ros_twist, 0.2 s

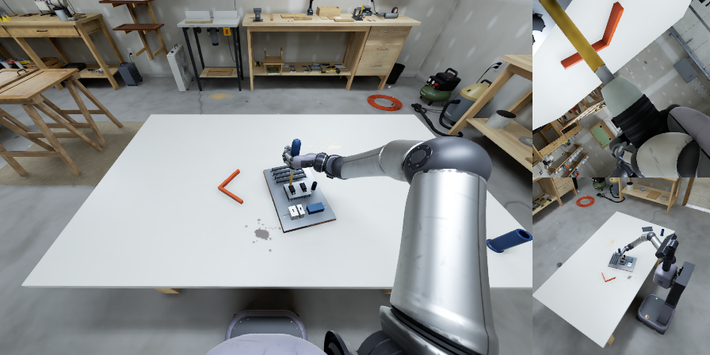R 638 -89 953, 92 37 -8, -38 91 -16, 0, tips 14 55 98, 17 60 105, 4 32 102, -10 44 100. Base. Head 0 50. Camera 129 -2 1404, 65 0 -76, 0 -100 0

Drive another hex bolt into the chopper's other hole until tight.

twist: {linear: {x: 0.001, y: -0.001, z: -0.010}, angular: {x: 0.00, y: 0.00, z: 0.00}}
gripper: {position: 0.000}
thumb: {thumb_x: 0.000, thumb_y: 0.000, thumb_z: 0.000}
index: {index_x: 0.000, index_y: 0.000, index_z: 0.000}
middle: {middle_x: 0.000, middle_y: 0.000, middle_z: 0.000}
ring: {ring_x: 0.000, ring_y: 0.000, ring_z: 0.000}
cmd_vel: {linear: {x: 0.000, y: 0.000}, angular: {z: 0.00}}
head: {pan: 0.00, tilt: 0.00}
